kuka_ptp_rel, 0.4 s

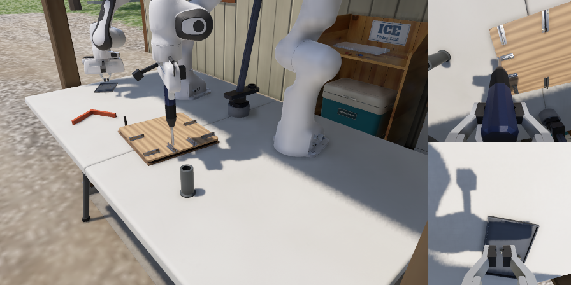R joints -69 14 19 150 8 21 -124, 337 -669 65, 6 14 -99, 90 -43 -1, 8. L joints 15 -11 15 145 5 45 5, 441 135 239, 0 -1 -100, -37 -93 1, 33. Camera 946 966 587, -56 -67 -48, -77 64 0

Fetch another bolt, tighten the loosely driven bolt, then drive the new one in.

R: PTP_REL {A1 5.61, A2 4.44, A3 -10.91, A4 -3.14, A5 -12.86, A6 -4.98, A7 7.58}
R: GRIP(17.7)
L: GRIP(0.0)
